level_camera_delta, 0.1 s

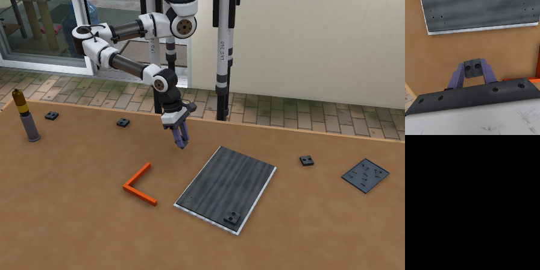R -61 831 959, 24 94 -23, -38 -13 -92, 37. Base. Camera 1671, 1 64 77, 100 -1 0

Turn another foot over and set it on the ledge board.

R555504502492504473463
